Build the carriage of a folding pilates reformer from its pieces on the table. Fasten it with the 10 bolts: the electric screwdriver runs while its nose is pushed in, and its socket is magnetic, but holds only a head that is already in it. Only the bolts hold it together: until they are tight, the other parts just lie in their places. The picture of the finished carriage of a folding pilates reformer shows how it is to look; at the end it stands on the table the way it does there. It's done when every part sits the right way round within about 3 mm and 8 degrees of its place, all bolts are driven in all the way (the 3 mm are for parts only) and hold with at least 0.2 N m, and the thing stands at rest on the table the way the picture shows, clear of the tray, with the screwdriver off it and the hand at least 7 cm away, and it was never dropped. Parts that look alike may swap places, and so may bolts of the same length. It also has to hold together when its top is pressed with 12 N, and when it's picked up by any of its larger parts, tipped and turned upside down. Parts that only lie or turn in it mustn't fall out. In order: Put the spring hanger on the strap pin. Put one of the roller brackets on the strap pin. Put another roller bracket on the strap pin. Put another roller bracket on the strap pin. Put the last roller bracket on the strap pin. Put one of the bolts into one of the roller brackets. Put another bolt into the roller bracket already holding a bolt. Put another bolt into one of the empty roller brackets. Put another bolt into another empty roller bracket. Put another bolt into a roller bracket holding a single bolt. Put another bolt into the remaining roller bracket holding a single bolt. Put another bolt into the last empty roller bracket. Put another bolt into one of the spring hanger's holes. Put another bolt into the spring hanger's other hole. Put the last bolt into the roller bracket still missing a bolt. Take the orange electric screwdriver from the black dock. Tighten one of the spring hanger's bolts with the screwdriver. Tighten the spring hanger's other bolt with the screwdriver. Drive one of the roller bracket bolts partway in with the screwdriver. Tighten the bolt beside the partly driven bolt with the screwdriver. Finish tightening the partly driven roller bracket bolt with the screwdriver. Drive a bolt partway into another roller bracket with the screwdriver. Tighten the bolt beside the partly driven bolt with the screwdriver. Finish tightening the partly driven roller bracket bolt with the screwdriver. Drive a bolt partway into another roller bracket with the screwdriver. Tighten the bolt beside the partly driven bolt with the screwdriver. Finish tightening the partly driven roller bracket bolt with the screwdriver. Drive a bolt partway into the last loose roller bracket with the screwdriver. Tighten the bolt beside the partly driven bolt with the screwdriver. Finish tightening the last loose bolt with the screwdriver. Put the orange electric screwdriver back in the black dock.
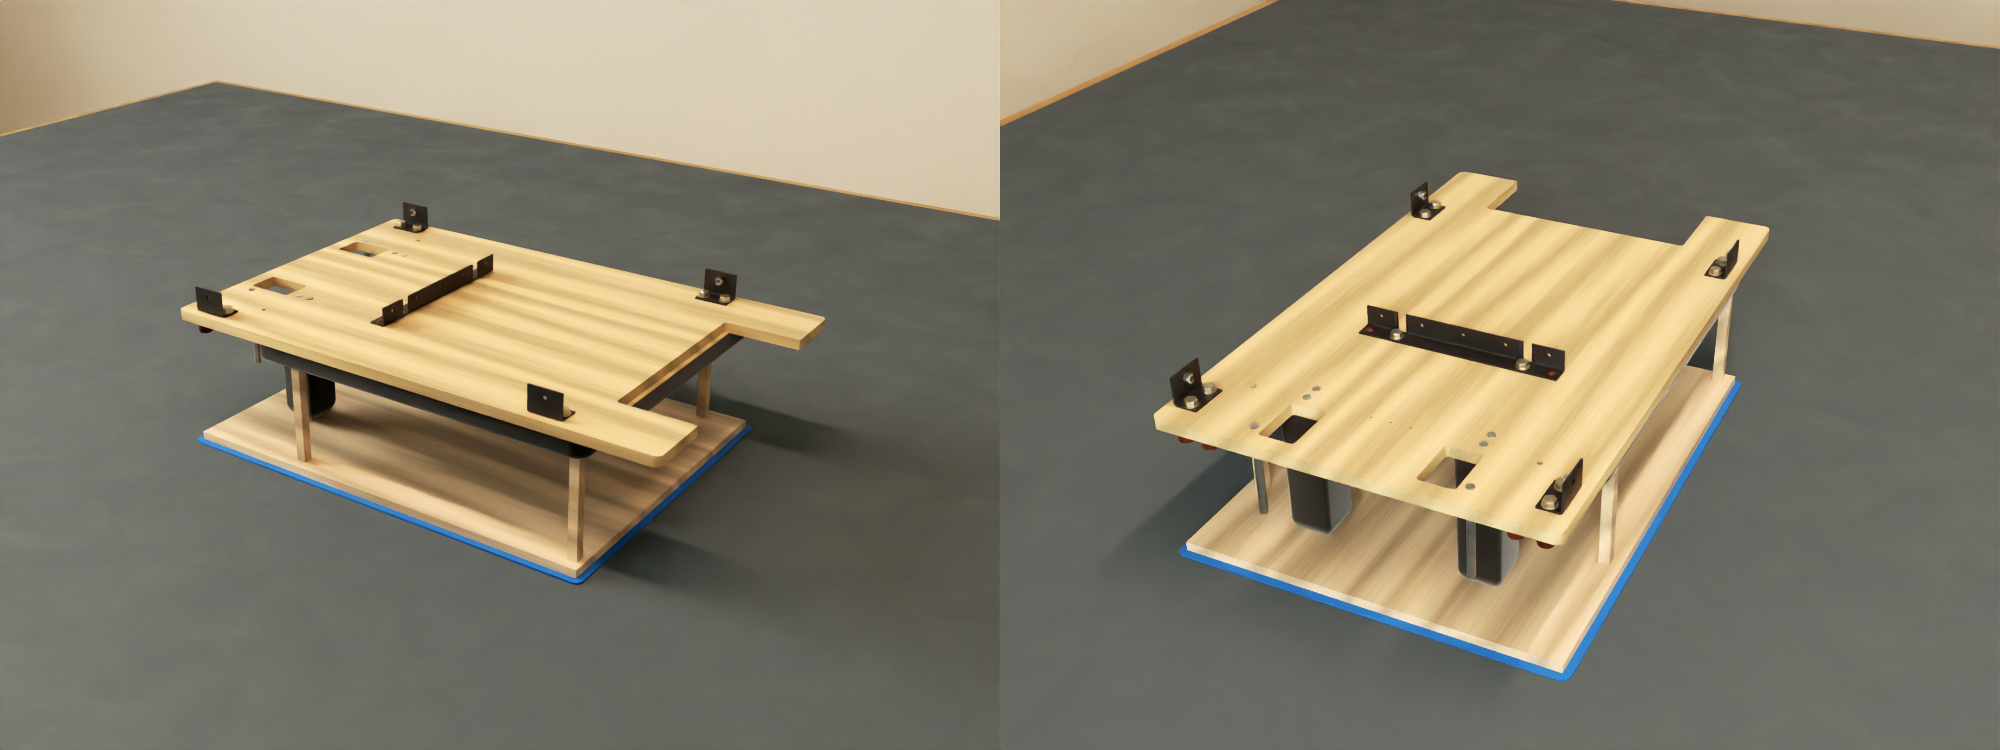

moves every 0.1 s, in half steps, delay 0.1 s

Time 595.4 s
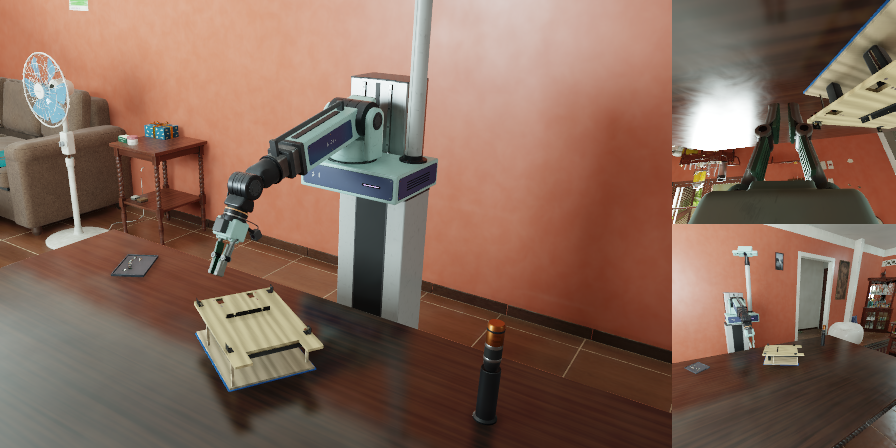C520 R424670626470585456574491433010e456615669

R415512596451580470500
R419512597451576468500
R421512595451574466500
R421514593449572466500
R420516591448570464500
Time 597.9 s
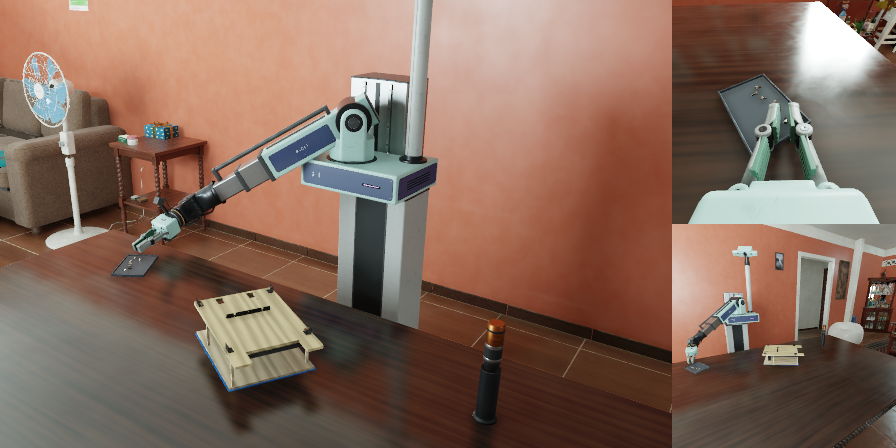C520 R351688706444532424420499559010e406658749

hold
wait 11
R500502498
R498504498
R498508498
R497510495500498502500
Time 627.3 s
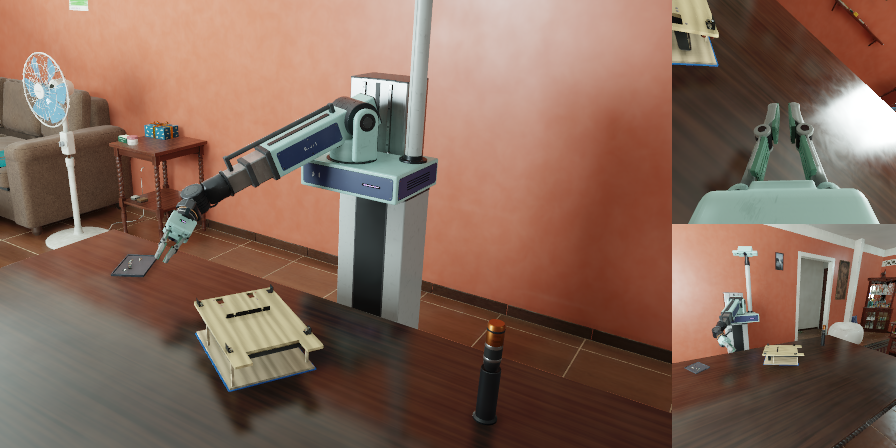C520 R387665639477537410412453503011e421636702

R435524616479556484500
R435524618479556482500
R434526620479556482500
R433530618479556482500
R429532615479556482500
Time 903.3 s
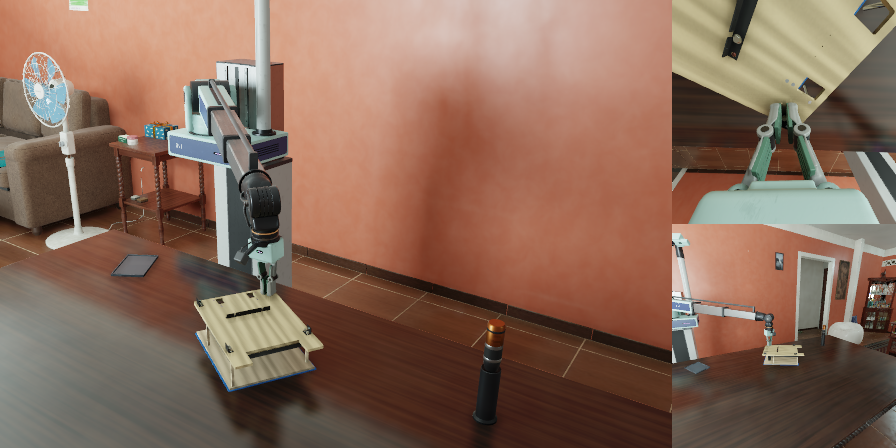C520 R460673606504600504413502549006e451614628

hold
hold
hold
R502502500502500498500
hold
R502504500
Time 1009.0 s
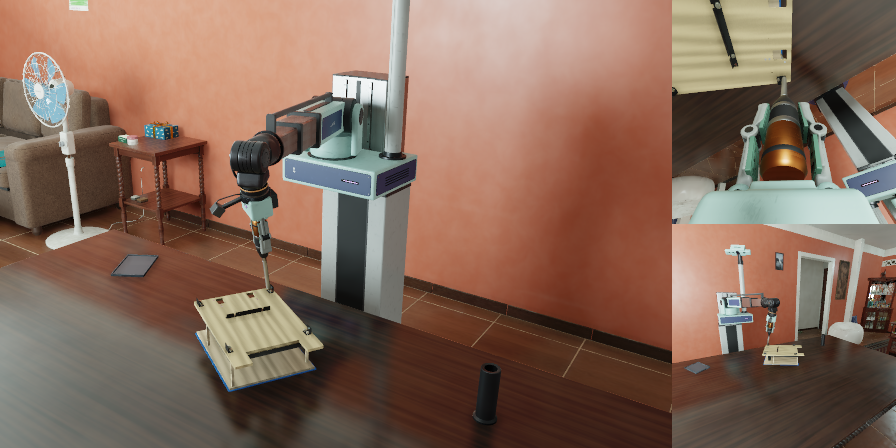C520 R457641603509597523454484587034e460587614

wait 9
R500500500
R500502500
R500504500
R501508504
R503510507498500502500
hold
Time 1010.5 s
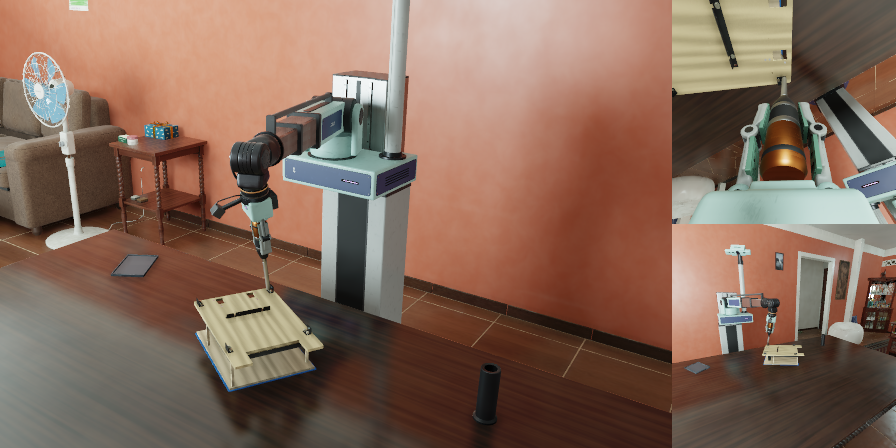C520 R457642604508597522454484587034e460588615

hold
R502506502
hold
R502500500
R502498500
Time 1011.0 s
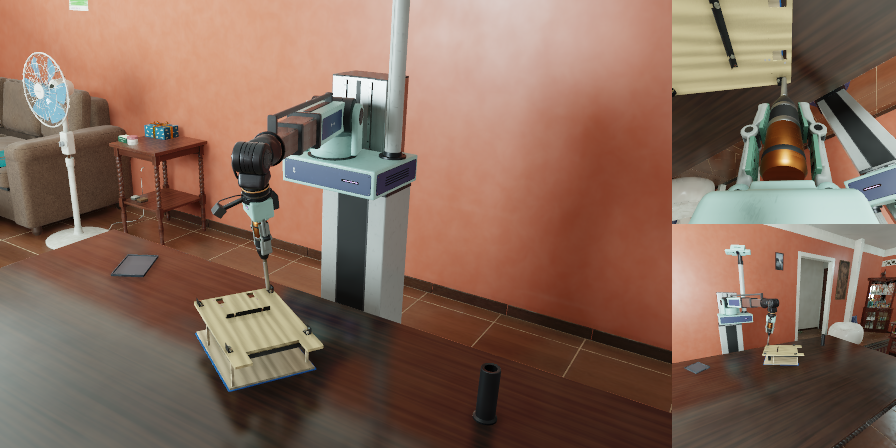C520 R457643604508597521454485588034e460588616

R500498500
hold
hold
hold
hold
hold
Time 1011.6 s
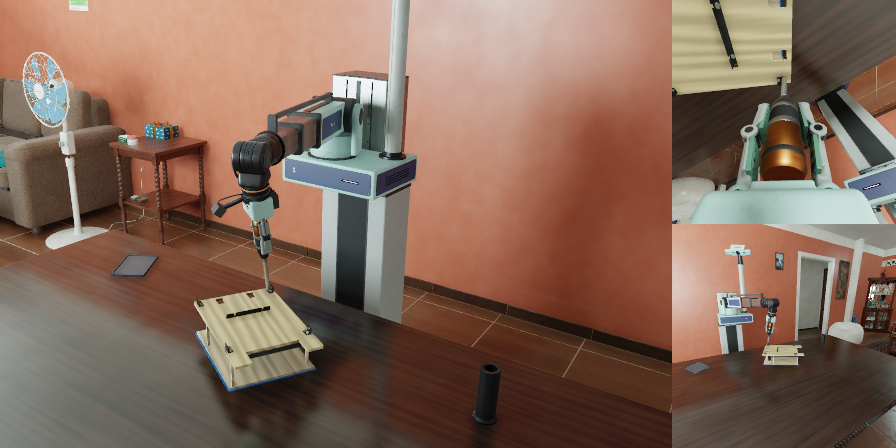C520 R457642604508597521454485588034e460587616

hold
hold
R502500502500500500500
R503500505498500502500
R504498511493500503500
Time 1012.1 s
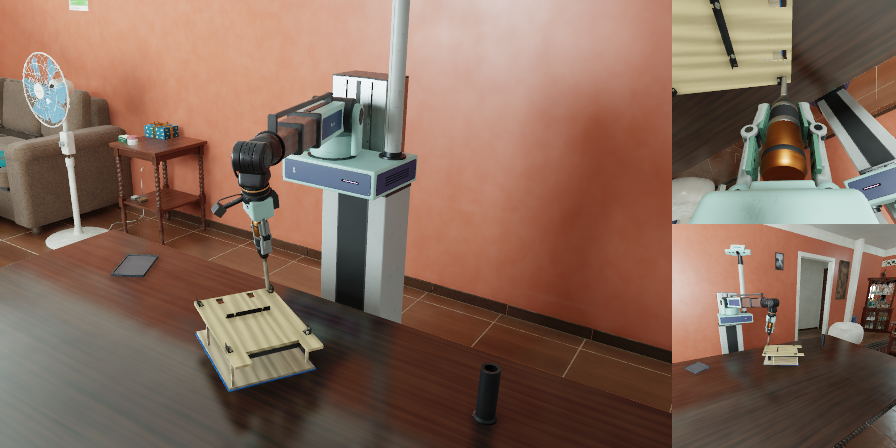C520 R457642604508597521454485588034e460587616

R507496518487500504500
R508496524483500505500
R509494528478500506500
R511496529478500506500
R509496528478500506500
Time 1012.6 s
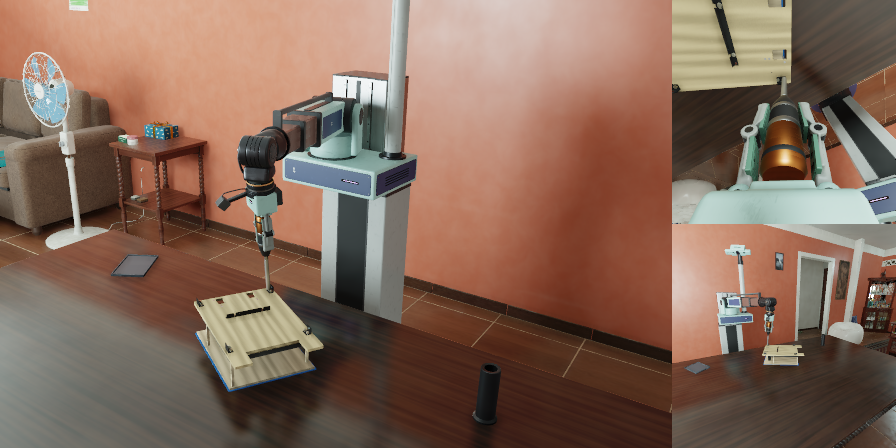C520 R458642608504599510455493589034e464586627

R508496522483500505500
R505498517487500504500
R504498511
hold
hold
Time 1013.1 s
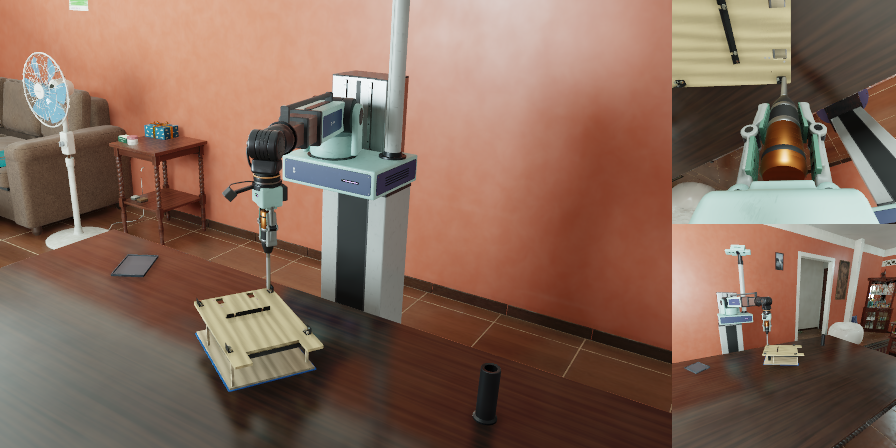C520 R460641612501600500455501589034e466586636

hold
R500498500
hold
hold
hold
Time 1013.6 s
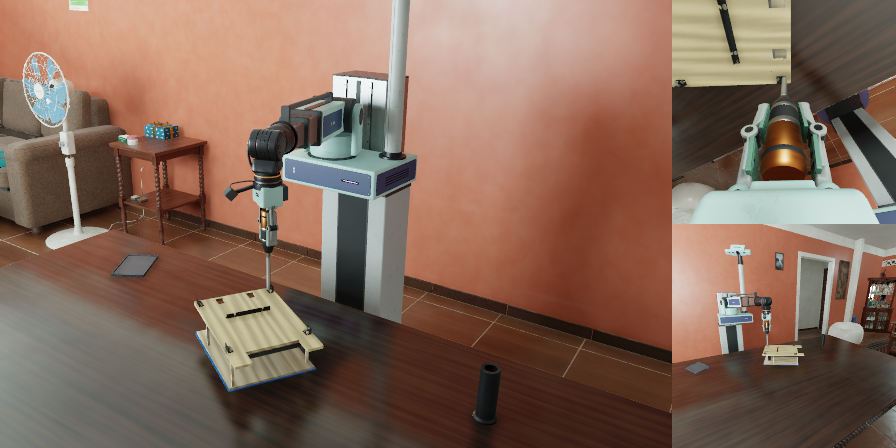C520 R460641612501600500455501589034e466585636

hold
R500502500
hold
R500504500
R500506500
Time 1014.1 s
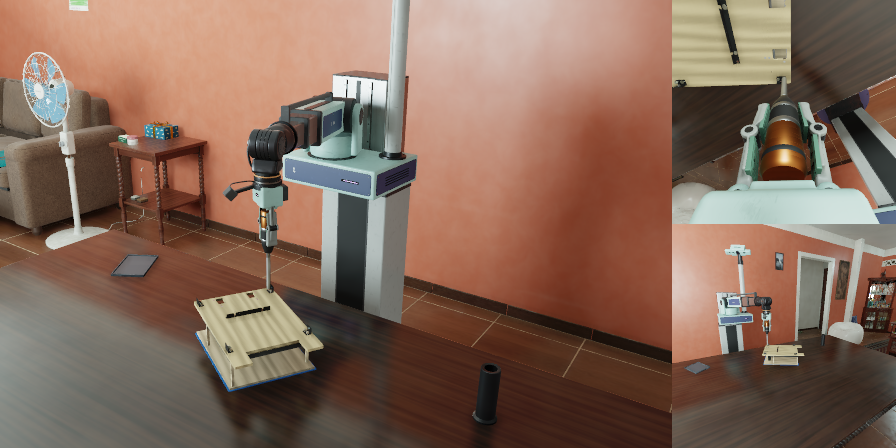C520 R460641612501600500455501589034e466586636

R500508500
hold
hold
R500506500
hold
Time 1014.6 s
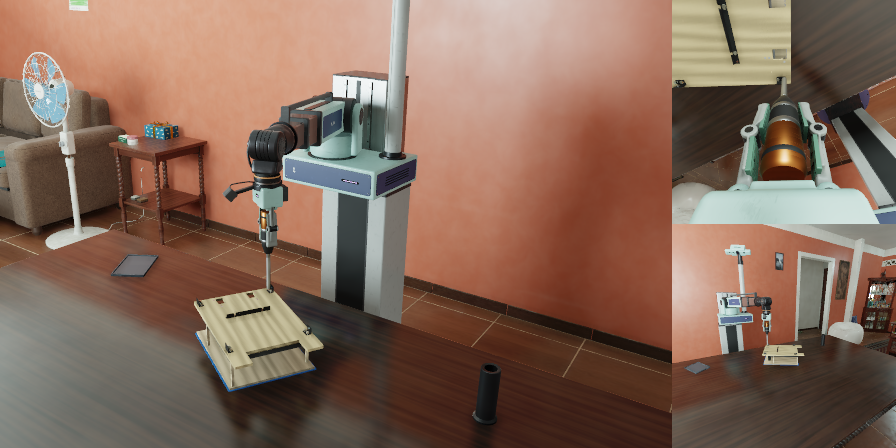C520 R460642612501600500455501589034e466586636

hold
R502506500
R502508500
hold
hold
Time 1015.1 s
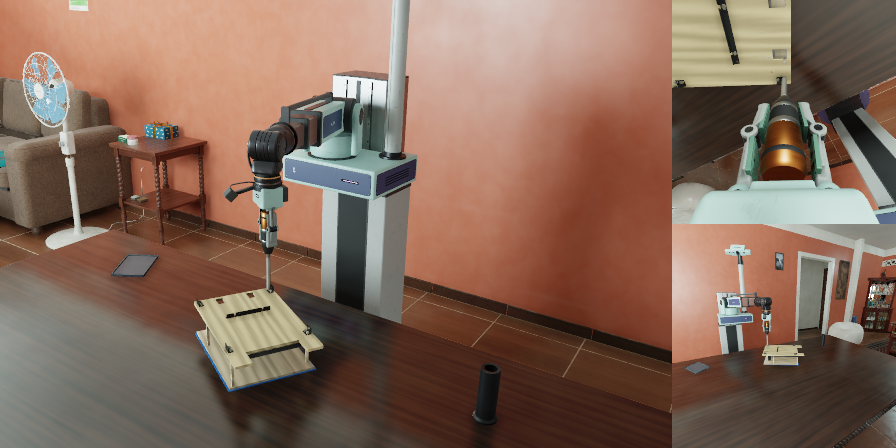C520 R460642612501600500455501589034e467586636

R500506500
hold
hold
hold
hold
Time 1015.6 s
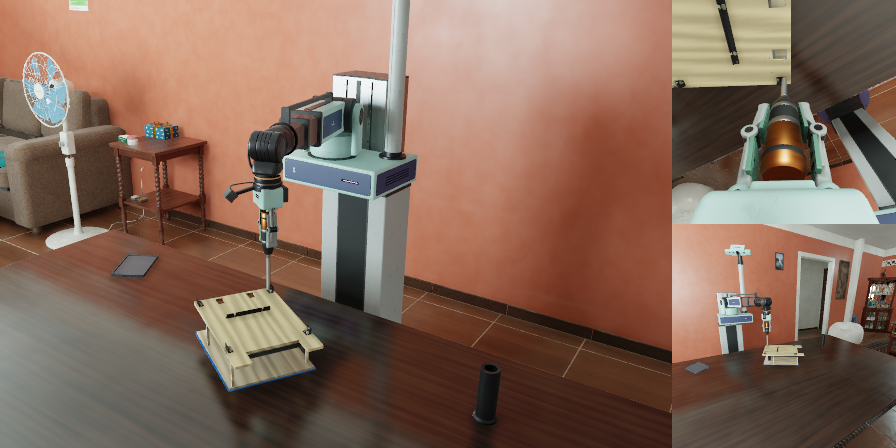C520 R460642612501600500455501589034e467586636

R500500500
R500496500
hold
hold
hold
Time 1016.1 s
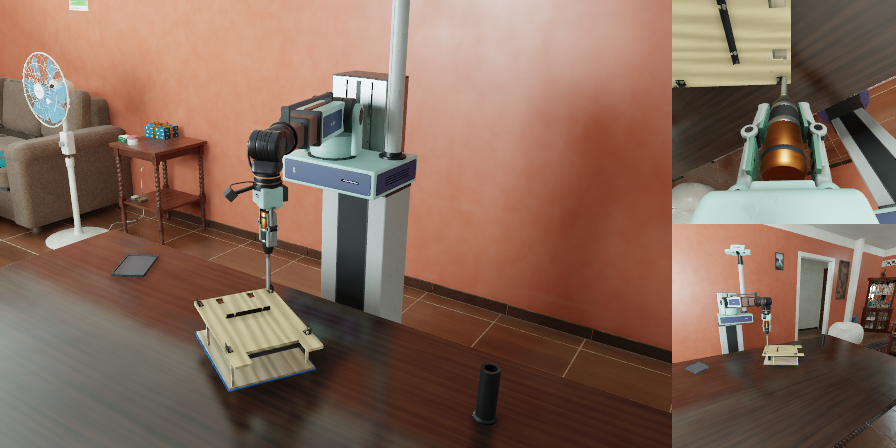C520 R460642612501600500455501589034e466586636

hold
hold
hold
hold
hold
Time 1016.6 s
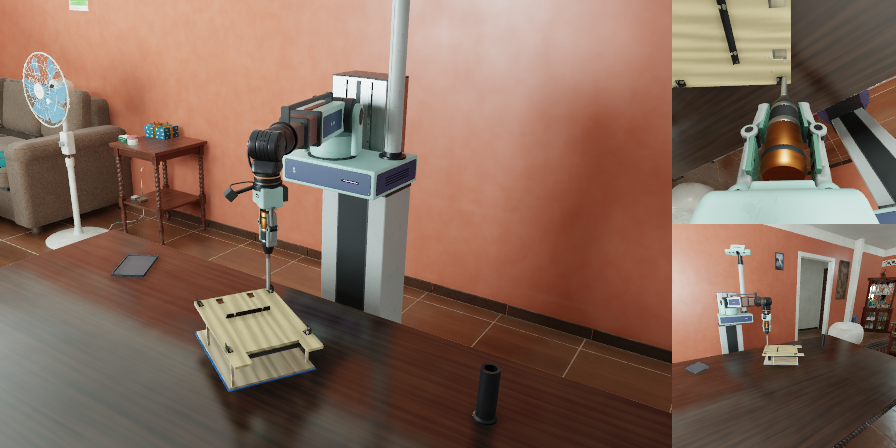C520 R460642612501600500455501589034e466586636

hold
hold
hold
hold
hold
R502496500
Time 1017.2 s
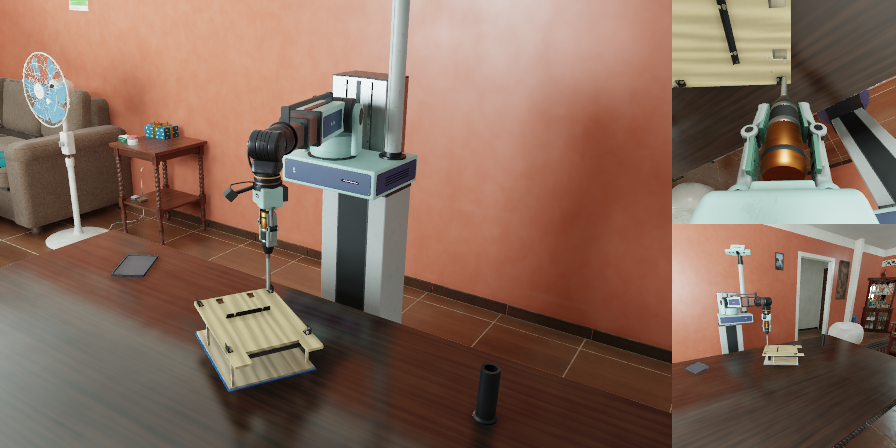C520 R460642612501600500455501589034e466586636

R502492500
R502484498502500500500
R505472493504500503500
R516460481509500506500
R524456468512500510500
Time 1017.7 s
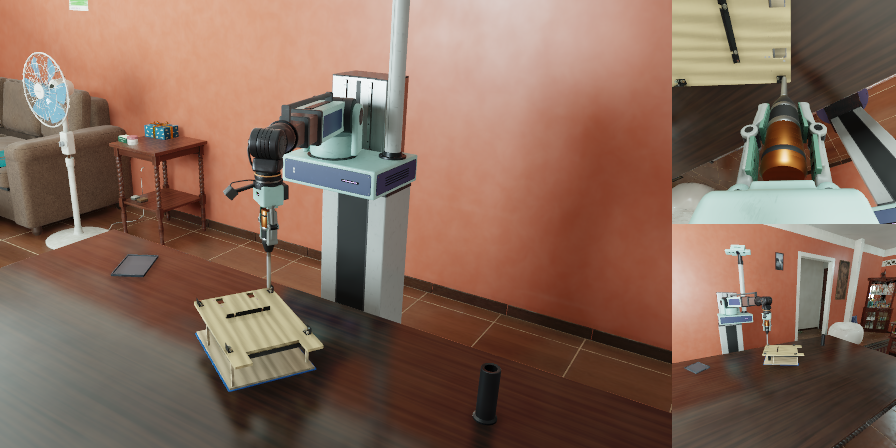C520 R460640612501600501455500589034e467584635

R532456459518500514500
R532464459518500514500
R524476468514500511500
R516486481509500508500
R508492491
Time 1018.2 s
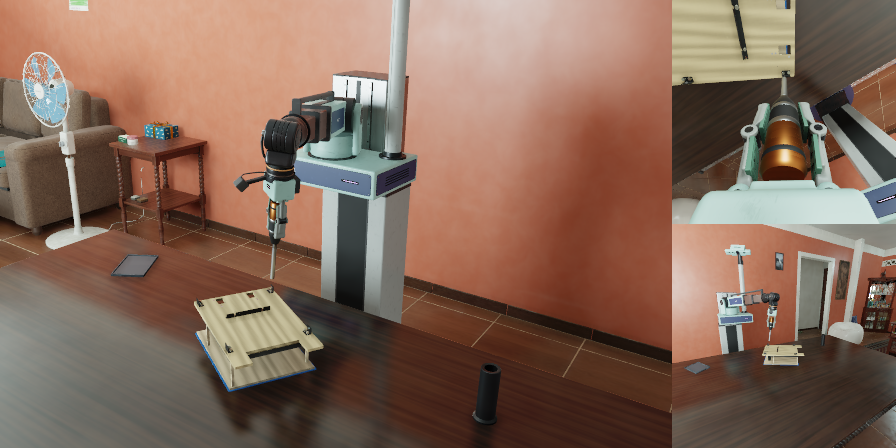C520 R466632604492599511455486588034e476578622

hold
R502496498
hold
hold
hold
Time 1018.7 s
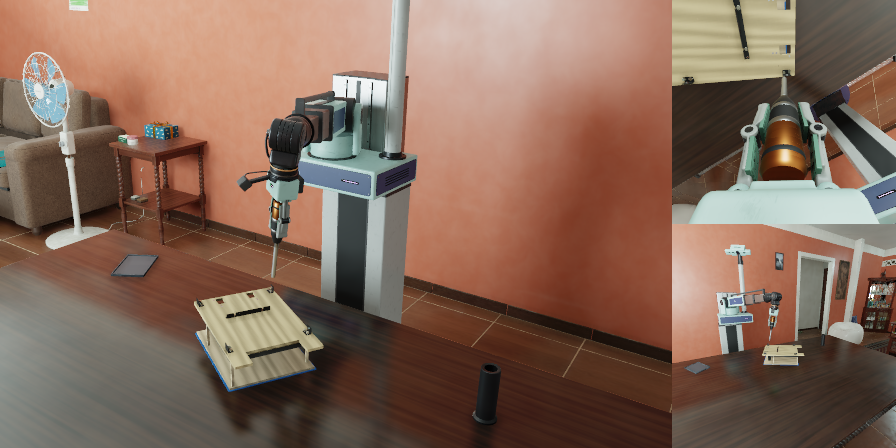C520 R466632604491599512455485588034e477578621

hold
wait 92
R498502502498500500500
R493508505494500497500
R488518512491500494500
R478530520485500491500
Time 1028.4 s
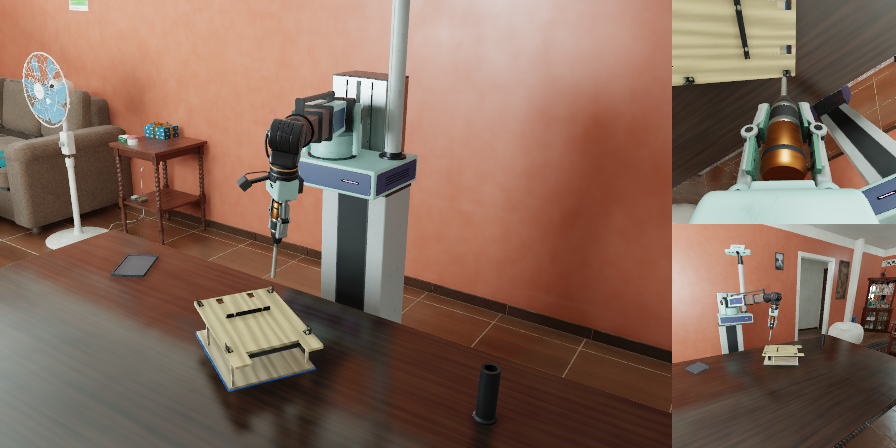C520 R466633604492599511455487588034e475579623

R477536522486500489500
R483536517489500492500
R490528510
R495518503496500499500
R498510502498500500500
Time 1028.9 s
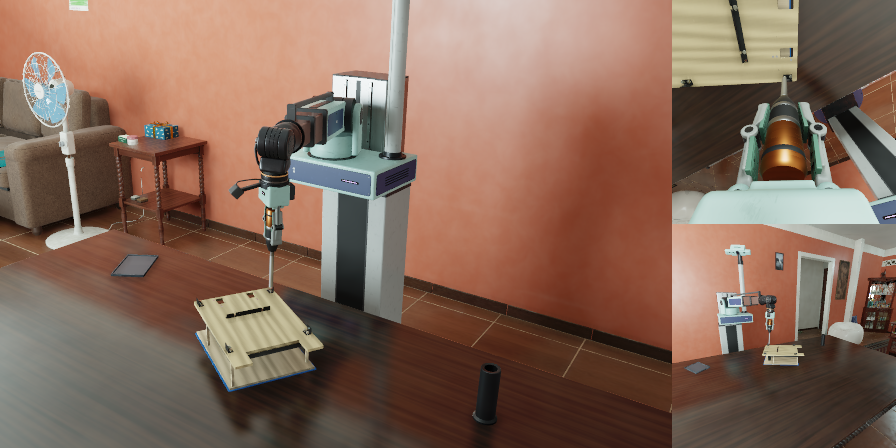C520 R463639607497600504455495589034e471583629

hold
hold
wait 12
R500498502
R501498504
hold
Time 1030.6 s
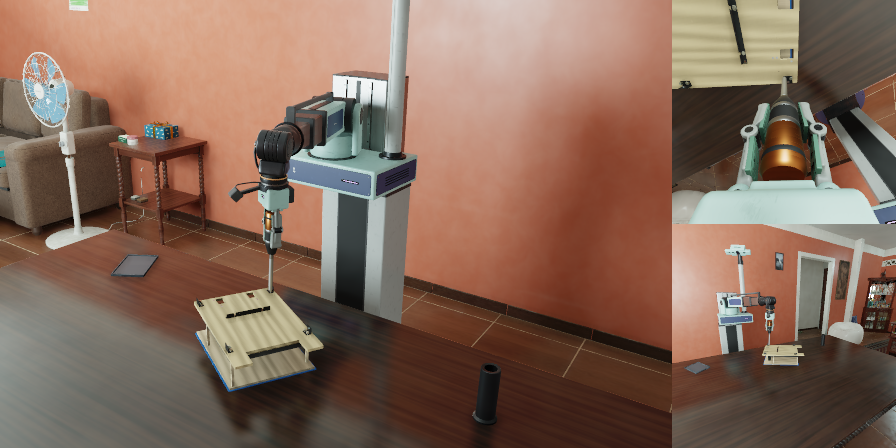C520 R462640607497600503455496589034e470585629

hold
hold
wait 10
R500502500
R500504500
R500508500
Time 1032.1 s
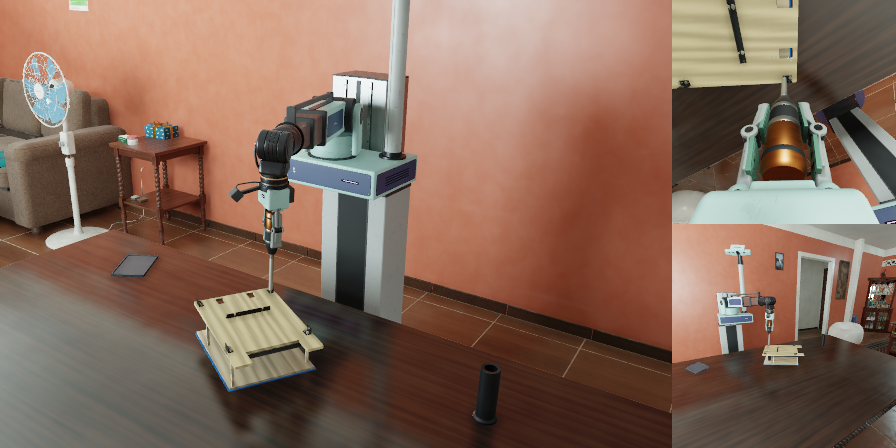C520 R463641608497600503455496589034e471585630

R500510500502500502500
hold
R502506500
hold
R500504500
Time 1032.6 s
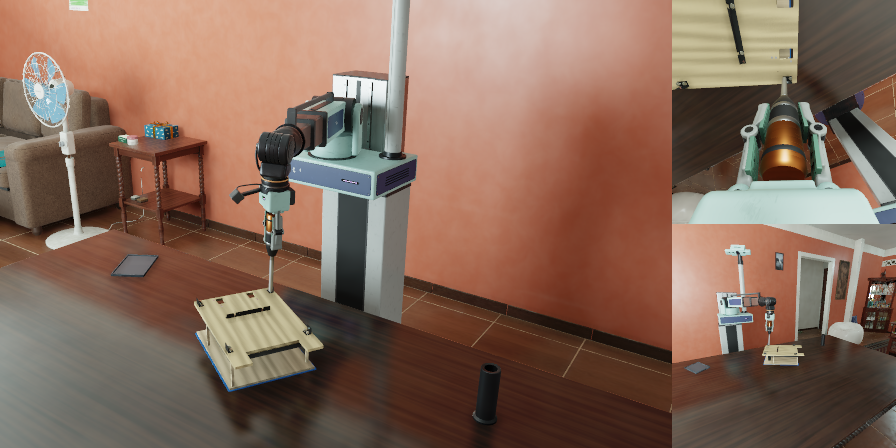C520 R463642607496600503455495589034e471586630

R500500500
R498498500
hold
hold
hold
hold
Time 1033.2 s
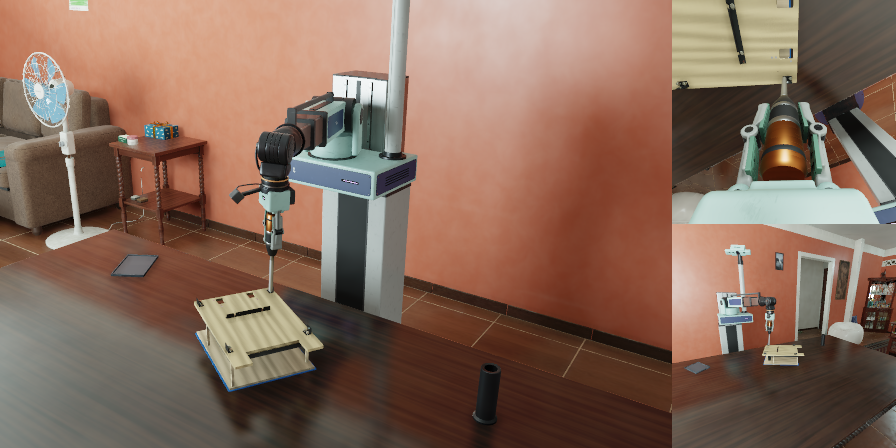C520 R463641607497600504455495589034e471586629

hold
hold
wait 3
R500502500
R500504500
R500506500
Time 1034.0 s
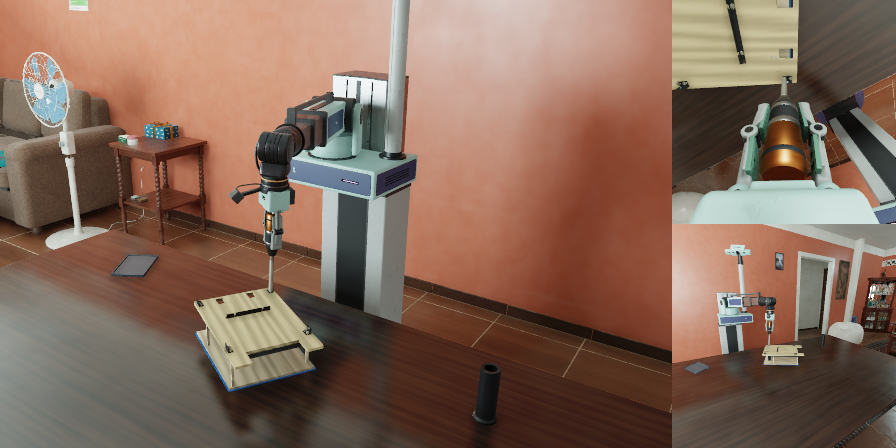C520 R463641607497600504455495589034e471586629

R500508500
hold
hold
R500506500
hold
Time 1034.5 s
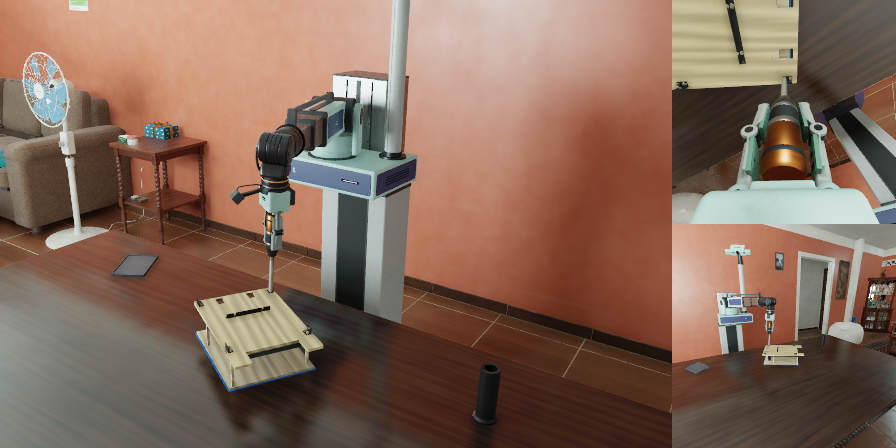C520 R463642607496600504455495589034e471586629

hold
R500506500
hold
R500508500
hold
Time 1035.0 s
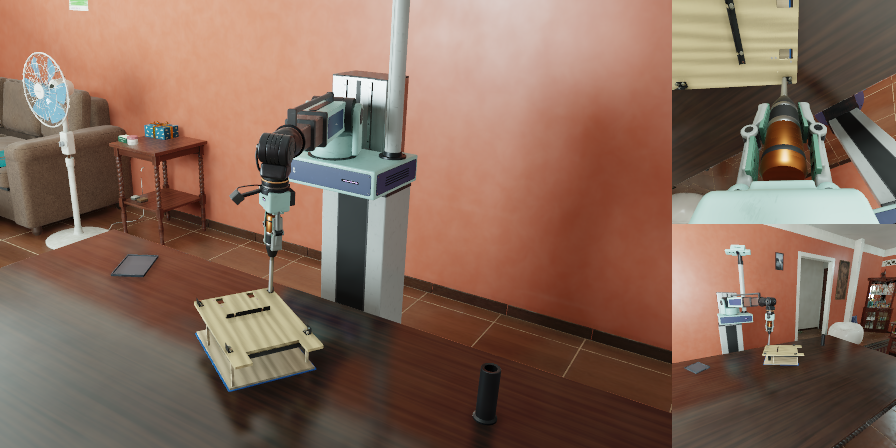C520 R463642607496600504455495589034e471586629

hold
hold
R500506500
hold
R500508500
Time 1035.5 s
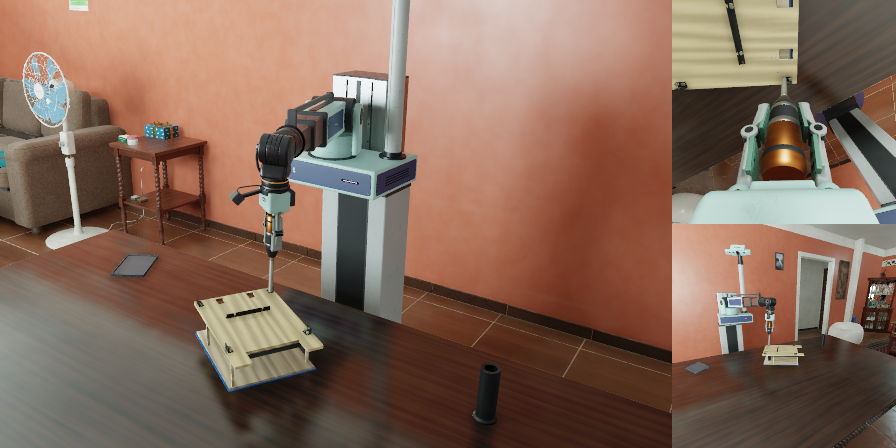C520 R463642607496600504455495589034e471587630

hold
hold
hold
R500508500
hold
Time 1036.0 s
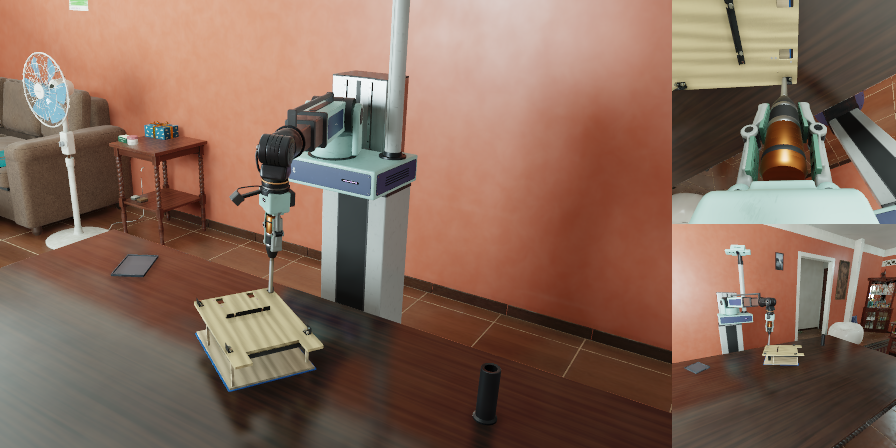C520 R463643607496600504455495589034e471587630

hold
hold
R500508500
hold
hold
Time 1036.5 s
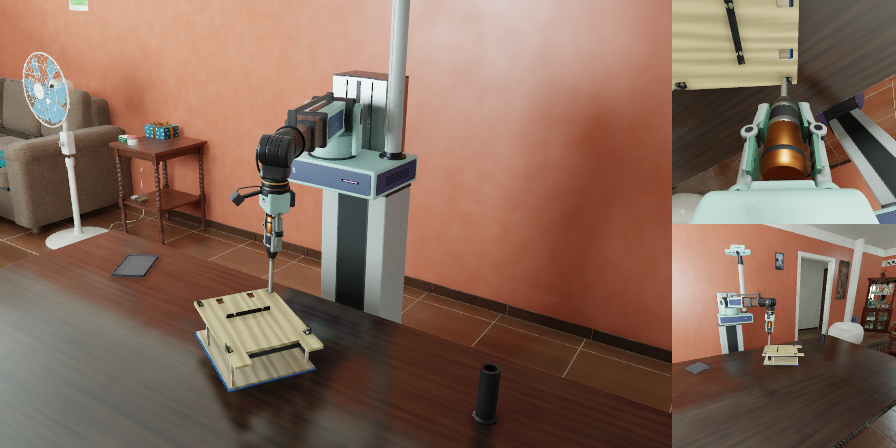C520 R463643608496600503455495589034e471587630

hold
hold
hold
hold
hold
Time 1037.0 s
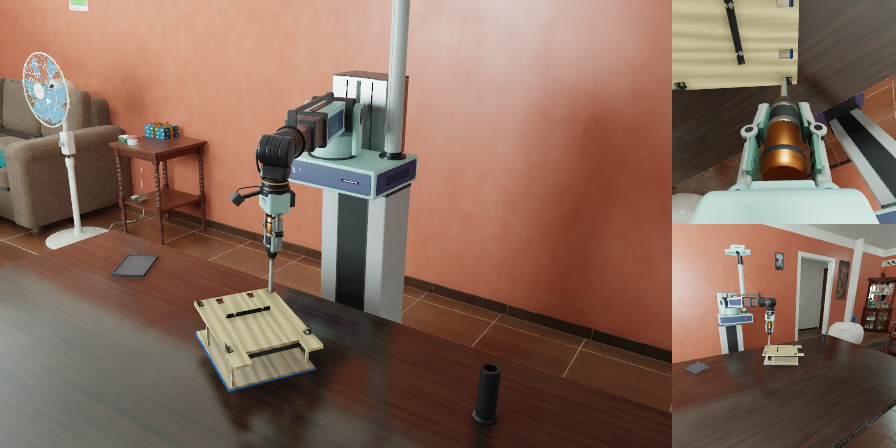C520 R463643608496600503455495589034e471587630

R500504500
R500500500
R500496500
R500496500
hold
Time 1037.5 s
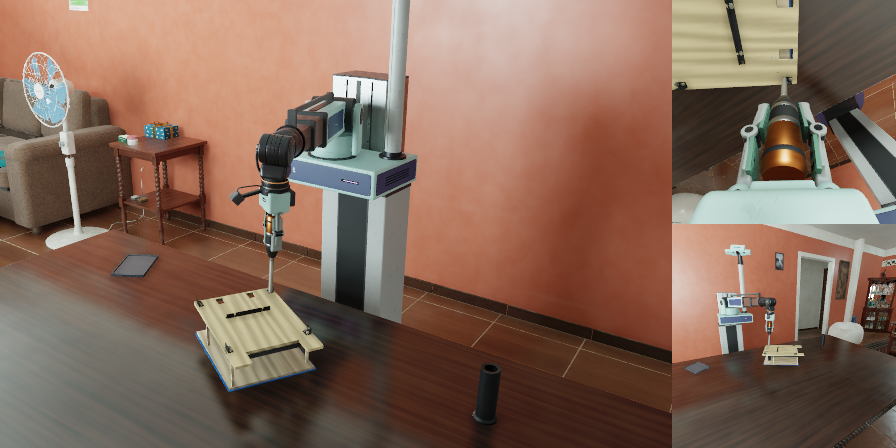C520 R463642607496600503455495589034e471587630

R500500500
hold
hold
hold
hold
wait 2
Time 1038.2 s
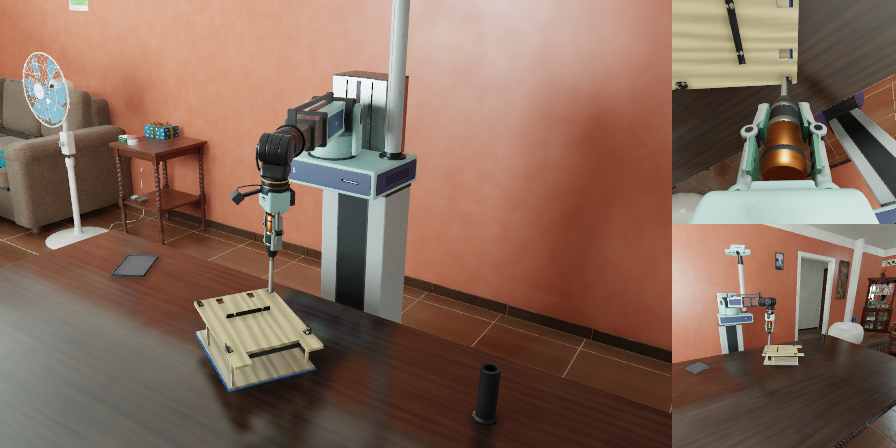C520 R463642607496600503455495589034e471586630

hold
hold
R500498500
R500494500
R497486504
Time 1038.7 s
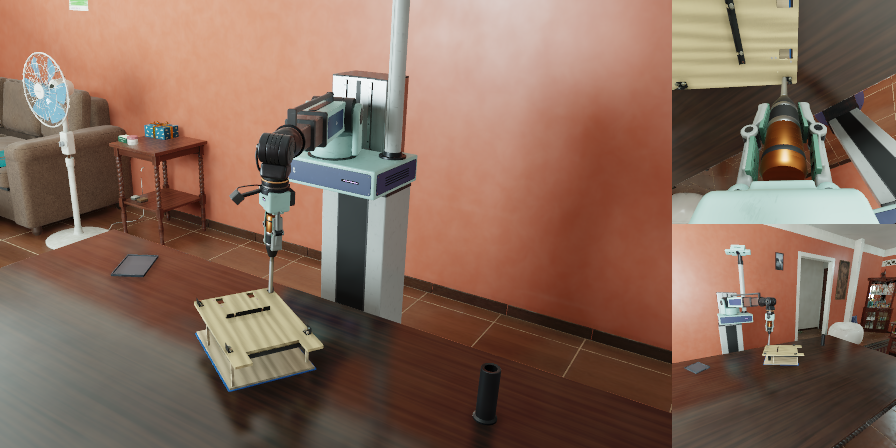C520 R463642607496600504455495589034e471586630

R494478509498500498500
R486472520495500495500
R480480529491500492500
R481492527493500493500
R486504518
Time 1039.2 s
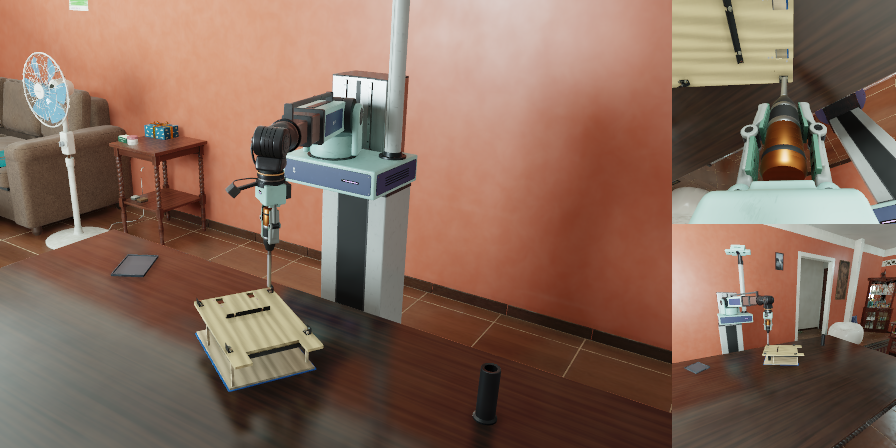C520 R460639611500600500455500589034e467583635

R493510507
R498512502
hold
hold
hold
